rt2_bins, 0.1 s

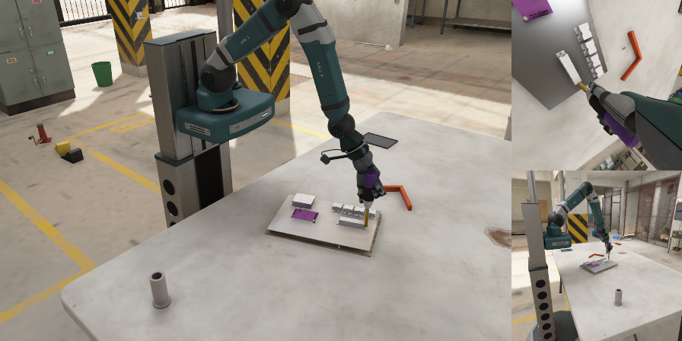R 603 55 151, 71 -46 -53, 4 78 -63, 0, tips 73 92 79, 22 52 86, 5 44 73. Base. Camera 1010 -934 815, -58 66 -48, 77 64 -4

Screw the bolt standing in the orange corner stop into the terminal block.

0 128 128 127 128 128 128 255 128 128 128 128 128 128 128 128 128 128 128 128
